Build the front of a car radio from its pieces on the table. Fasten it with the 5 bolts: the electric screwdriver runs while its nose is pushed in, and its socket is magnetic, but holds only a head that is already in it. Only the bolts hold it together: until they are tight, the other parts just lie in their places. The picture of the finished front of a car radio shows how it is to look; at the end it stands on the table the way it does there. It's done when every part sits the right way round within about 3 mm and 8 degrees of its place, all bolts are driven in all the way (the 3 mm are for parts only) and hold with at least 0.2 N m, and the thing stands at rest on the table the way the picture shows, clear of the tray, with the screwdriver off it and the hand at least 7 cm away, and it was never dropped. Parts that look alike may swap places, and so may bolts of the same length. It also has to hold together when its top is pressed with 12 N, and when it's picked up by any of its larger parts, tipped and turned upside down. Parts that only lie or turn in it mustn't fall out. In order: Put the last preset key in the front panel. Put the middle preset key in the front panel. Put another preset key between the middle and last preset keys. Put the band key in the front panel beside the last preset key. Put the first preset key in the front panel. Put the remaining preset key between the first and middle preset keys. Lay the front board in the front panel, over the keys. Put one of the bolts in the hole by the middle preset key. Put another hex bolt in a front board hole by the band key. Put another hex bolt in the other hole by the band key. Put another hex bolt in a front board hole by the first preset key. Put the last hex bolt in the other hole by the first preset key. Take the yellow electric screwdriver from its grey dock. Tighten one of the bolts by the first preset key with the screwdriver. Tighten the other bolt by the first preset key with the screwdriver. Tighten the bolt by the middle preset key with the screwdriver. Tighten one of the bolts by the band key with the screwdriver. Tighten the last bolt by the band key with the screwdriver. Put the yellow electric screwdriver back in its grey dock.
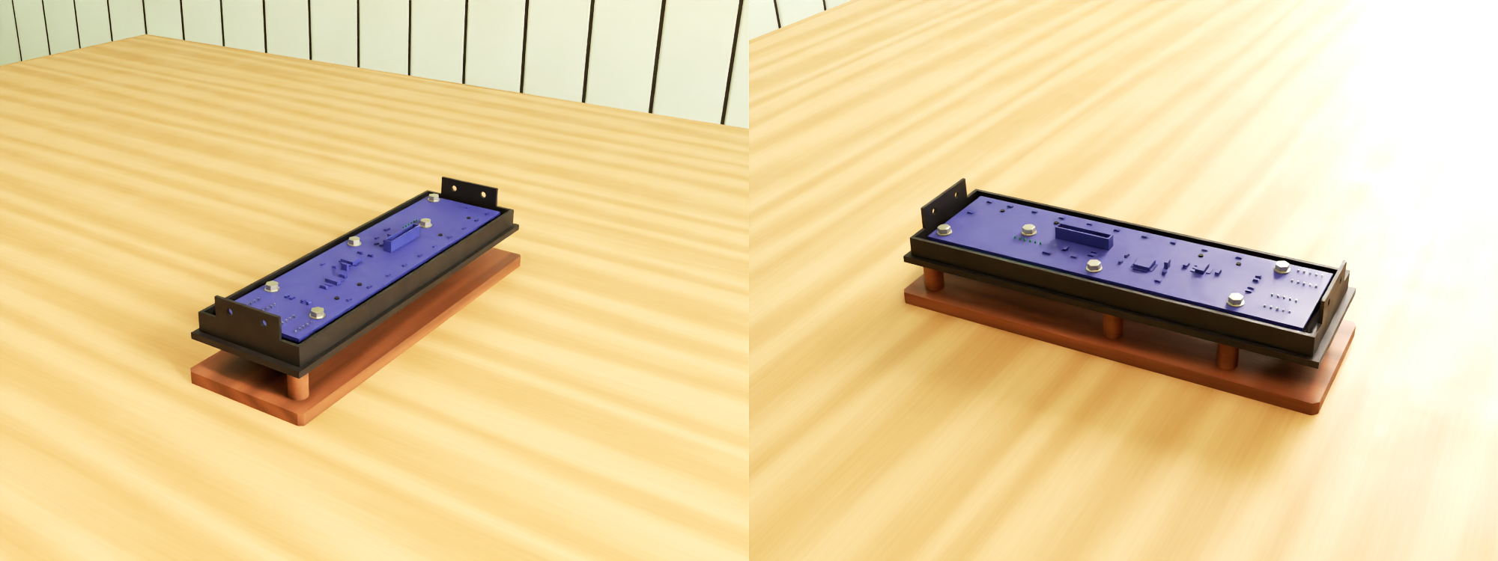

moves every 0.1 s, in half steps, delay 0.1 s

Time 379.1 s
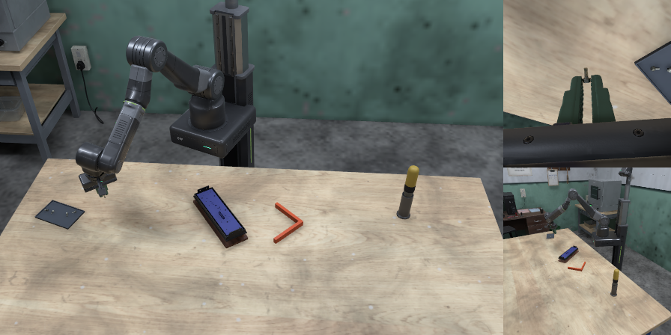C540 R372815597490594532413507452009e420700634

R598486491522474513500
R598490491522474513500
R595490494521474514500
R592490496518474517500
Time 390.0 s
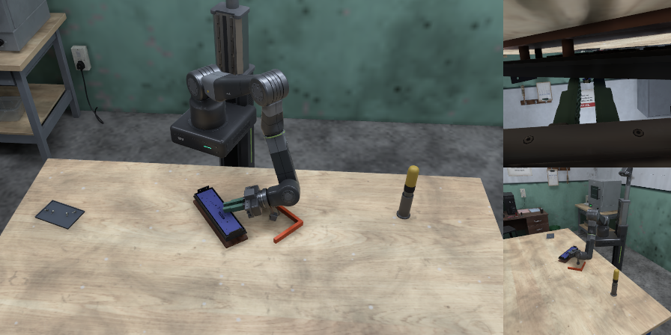C540 R474826589404529501499501400014e514729629

R498480501
R494468502499502498500
R485460504498506497500
R466464505491514494500
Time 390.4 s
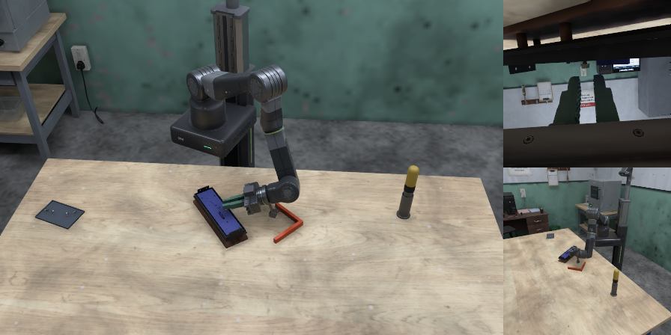C540 R473821589405530502498500400014e513725630

R444476505486522491500
R432484506482528489500
R429486508480530490500
R432486509480532490500
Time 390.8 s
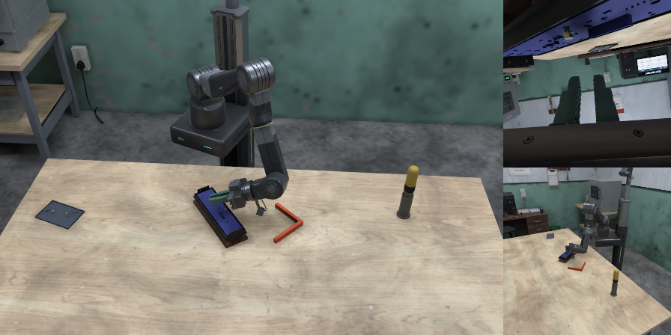C540 R461816590408537514481490402014e503718628

R435488506478532491500
R436490505480532493500
R439490505480530493500
R439490505478530494500
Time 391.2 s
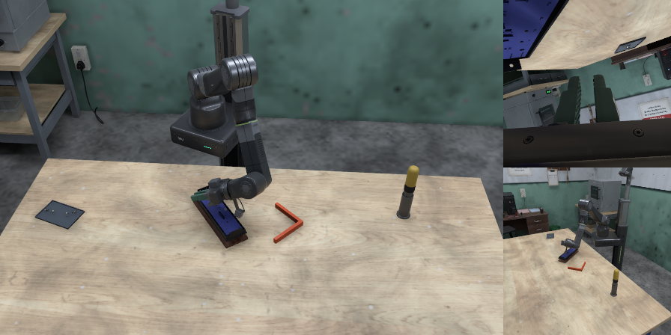C540 R447814591416546529457477413014e490712625

R438492507478532494504
R438492507478532494500
R442492509479532496500
R442492509479532496500
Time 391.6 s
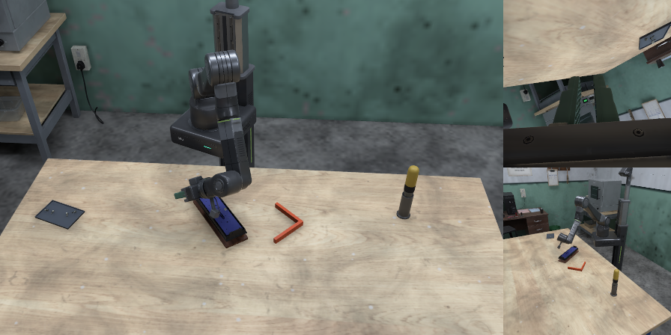C540 R433813592427556540437467430018e477708624

R442494509479532496500
R440494510480532497497
R440494510479532498500
R439494508479532498508
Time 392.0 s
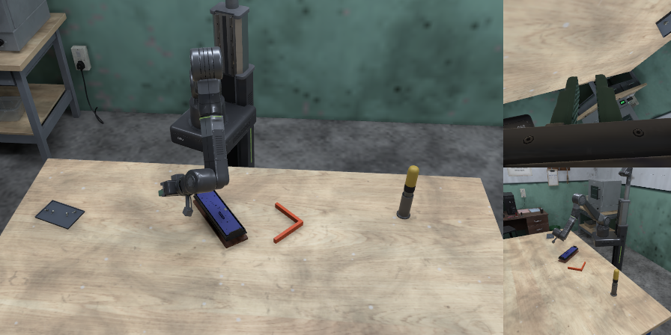C540 R421812594439564547421460454018e465704624

R440496507479532498500
R440498507480532500500
R439500505480532500500
R441502504480532500500
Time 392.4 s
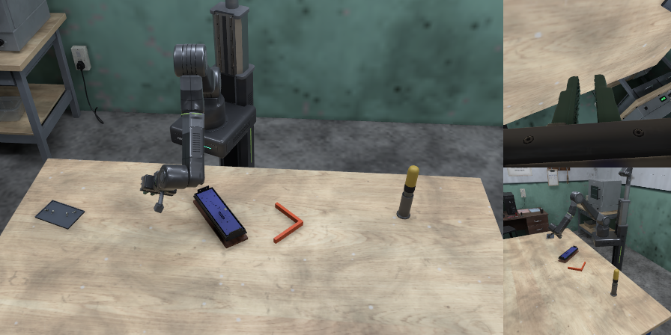C540 R407811595452572550413455481016e453702625

R441502504480534500500
R441502504481534502500
R441500504481532502500
R439502505481532502500
